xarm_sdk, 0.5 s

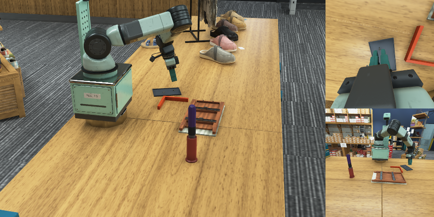R 246 387 77, 20 8 -98, 34 -94 0, 10. Camera 688 -1697 901, -21 88 -43, 97 23 -1
arm.set_servo_cartesian([245.9, 386.9, 77.5, -179.8, -12.4, 19.9])
arm.set_gripper_position(91)

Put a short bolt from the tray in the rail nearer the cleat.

arm.set_servo_cartesian([245.7, 387.5, 71.6, -180.0, -18.7, 19.6])
